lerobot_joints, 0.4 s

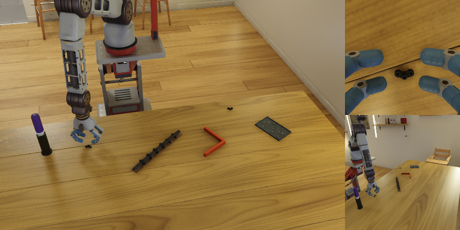R joints 26 58 113 -1 12 -97, 626 -209 24, -4 2 -100, 32 95 0, 39, tips 18 -28 131, 18 27 131, -18 27 130, -18 -27 131. Torso joints 531. Base. Camera 1806 -79 1125, -75 17 -64, 21 98 1
{"j1.pos": 26.4, "j2.pos": 58.1, "j3.pos": 113.3, "j4.pos": -0.9, "j5.pos": 11.5, "j6.pos": -96.8, "grip.pos": 31, "thumb_x.pos": 18.4, "thumb_y.pos": -27.6, "thumb_z.pos": 130.6, "index_x.pos": 18.4, "index_y.pos": 27.2, "index_z.pos": 130.8, "middle_x.pos": -18.4, "middle_y.pos": 27.2, "middle_z.pos": 130.5, "ring_x.pos": -18.4, "ring_y.pos": -27.4, "ring_z.pos": 130.6, "t1.pos": 530.6, "forward.pos": 0.0, "left.pos": 0.0, "turn_left.pos": 0.0}

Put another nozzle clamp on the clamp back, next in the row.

{"j1.pos": 26.2, "j2.pos": 59.4, "j3.pos": 112.6, "j4.pos": -1.2, "j5.pos": 10.9, "j6.pos": -97.3, "grip.pos": 31, "thumb_x.pos": 18.4, "thumb_y.pos": -27.5, "thumb_z.pos": 130.6, "index_x.pos": 18.4, "index_y.pos": 26.7, "index_z.pos": 130.7, "middle_x.pos": -18.4, "middle_y.pos": 27.5, "middle_z.pos": 130.5, "ring_x.pos": -18.4, "ring_y.pos": -27.6, "ring_z.pos": 130.5, "t1.pos": 530.6, "forward.pos": 0.0, "left.pos": 0.0, "turn_left.pos": 0.0}
